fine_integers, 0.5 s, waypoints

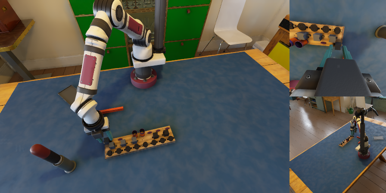R 392 -236 57, 0 0 -100, 5 -100 0, 33. Camera 654 -95 614, -63 9 -77, 18 98 -3
39231,-23592,5681,-31390,-804,29,3293

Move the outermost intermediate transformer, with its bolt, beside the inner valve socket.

39187,-23629,4171,-31399,-811,12,3293
